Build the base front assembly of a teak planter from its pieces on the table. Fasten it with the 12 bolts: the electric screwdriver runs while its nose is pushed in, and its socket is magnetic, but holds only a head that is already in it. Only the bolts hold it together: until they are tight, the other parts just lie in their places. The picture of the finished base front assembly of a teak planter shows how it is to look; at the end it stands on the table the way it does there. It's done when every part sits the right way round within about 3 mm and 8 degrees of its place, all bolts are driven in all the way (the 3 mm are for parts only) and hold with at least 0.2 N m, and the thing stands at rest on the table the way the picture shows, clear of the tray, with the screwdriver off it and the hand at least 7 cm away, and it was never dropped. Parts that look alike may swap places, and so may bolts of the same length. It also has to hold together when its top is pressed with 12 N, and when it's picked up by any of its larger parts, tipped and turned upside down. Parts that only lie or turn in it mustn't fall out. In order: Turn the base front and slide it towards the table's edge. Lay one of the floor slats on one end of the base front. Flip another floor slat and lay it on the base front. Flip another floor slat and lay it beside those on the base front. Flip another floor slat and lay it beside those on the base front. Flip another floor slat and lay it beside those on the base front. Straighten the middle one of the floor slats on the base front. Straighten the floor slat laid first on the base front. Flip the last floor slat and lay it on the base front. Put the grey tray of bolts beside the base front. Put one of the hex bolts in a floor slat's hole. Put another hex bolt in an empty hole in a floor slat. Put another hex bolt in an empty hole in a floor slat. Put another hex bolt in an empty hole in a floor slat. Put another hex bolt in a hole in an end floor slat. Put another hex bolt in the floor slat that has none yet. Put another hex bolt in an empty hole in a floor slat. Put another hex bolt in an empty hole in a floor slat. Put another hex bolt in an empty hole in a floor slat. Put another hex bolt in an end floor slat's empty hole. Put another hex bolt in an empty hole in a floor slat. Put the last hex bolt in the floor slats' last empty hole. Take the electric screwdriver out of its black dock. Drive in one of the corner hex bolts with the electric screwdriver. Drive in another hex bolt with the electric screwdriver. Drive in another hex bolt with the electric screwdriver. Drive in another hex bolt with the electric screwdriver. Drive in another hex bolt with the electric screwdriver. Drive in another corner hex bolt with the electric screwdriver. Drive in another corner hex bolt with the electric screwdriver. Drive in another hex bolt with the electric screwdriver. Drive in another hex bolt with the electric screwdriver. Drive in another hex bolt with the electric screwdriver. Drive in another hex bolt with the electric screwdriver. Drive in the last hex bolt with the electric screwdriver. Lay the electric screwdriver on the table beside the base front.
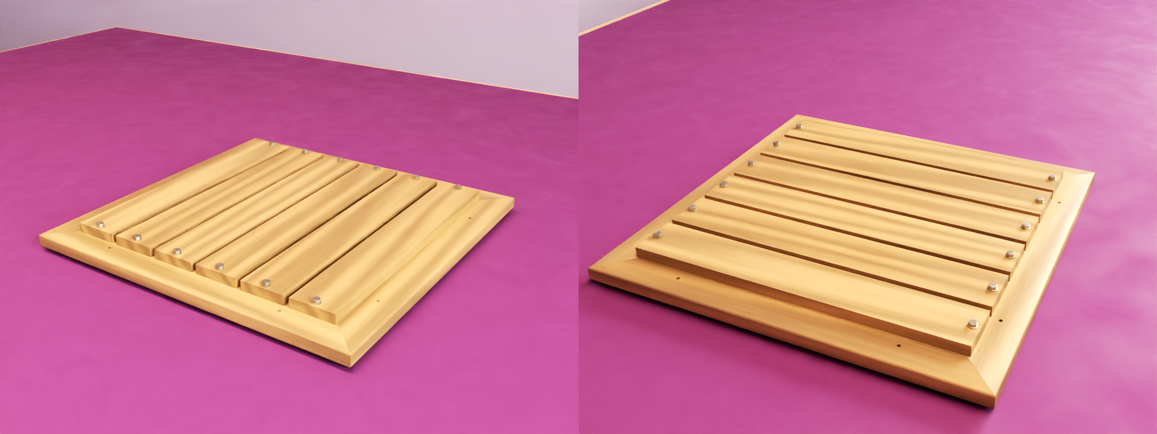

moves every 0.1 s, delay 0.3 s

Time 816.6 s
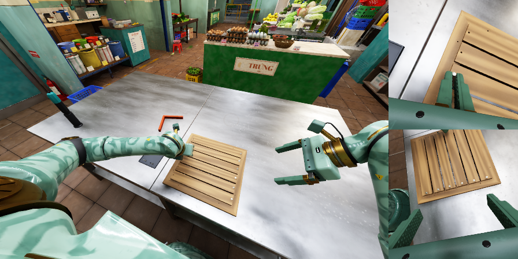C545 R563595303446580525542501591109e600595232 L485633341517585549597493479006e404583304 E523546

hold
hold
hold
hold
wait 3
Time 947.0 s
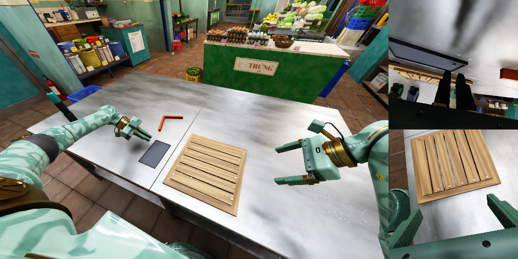C545 R563595303446580525542501591109e600595232 L437633357576563485519500598010e388574297 E523546

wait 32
L501500499
L504502499500499500500
L508506498500498500500
L514510498501498500500
L517512498501497500500
L515510498
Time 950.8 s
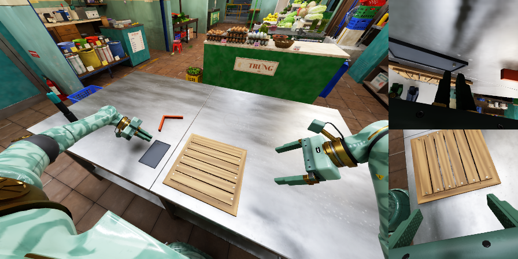C545 R563595303446580525542501591109e600595232 L439634356576563486518501598010e388574297 E523546

L510508498
L506505498
L503503499
hold
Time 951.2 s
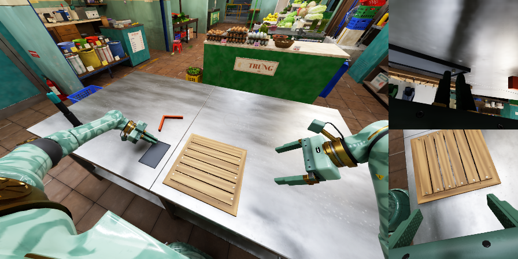C545 R563595303446580525542501591109e600595232 L445638356577563488515500599010e390577296 E523546

hold
hold
L500499500500500500490
hold
hold
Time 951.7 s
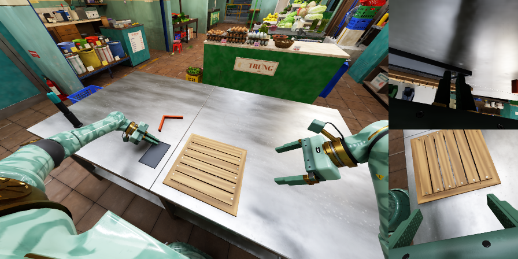C545 R563595303446580525542501591109e600595232 L446639356577563489515500599010e390578296 E523546

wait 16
L500496499
L500491499
L500485500502501500500
L503481500505503501500
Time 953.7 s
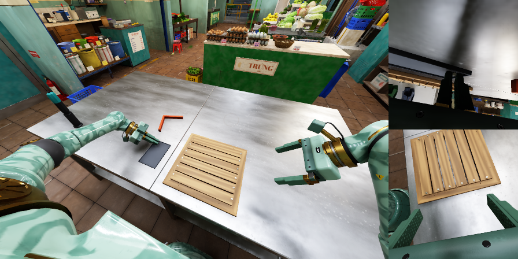C545 R563595303446580525542501591109e600595232 L446639356577563488515500599006e390577296 E523546

L510484500513507502500
L519490500521512503500
L525494500527516505500
L528495500530517506500
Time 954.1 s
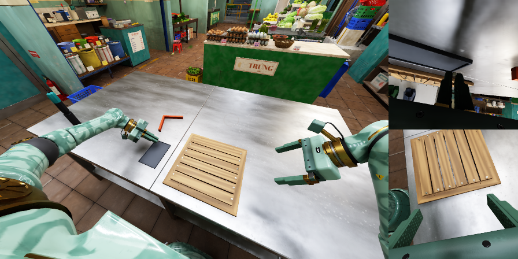C545 R563595303446580525542501591109e600595232 L447633356576565490518495598006e387574295 E523546

L529496501531519507500
L529496501531520508500
L527496502530521510500
L526497502529521511500
